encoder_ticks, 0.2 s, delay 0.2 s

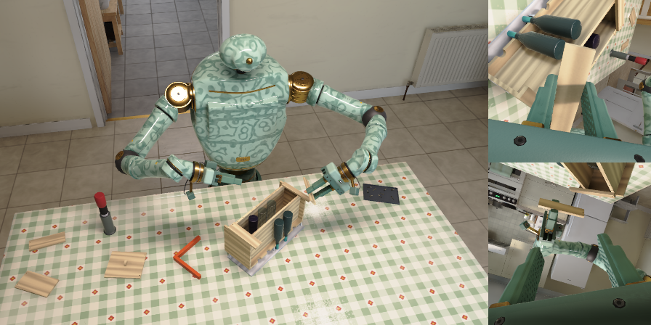R joints 58 45 -37 111 -89 76 84, 468 -86 316, 1 93 -38, -84 -19 -50, 60. L joints 79 59 -69 97 -77 78 -3, 505 186 242, -1 -79 -62, -14 -61 78, 27. Torso joints 288. Base. Camera 1486 -245 1318, -73 14 -67, 17 98 1
2707,2562,1627,3310,1037,2912,3007,60,2948,2717,1261,3150,1169,2934,2017,27,288,0,0,2048

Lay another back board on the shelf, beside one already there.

2511,2499,1755,3364,1168,2783,2649,60,2857,2683,1327,3274,1351,2705,2307,0,287,0,0,2048
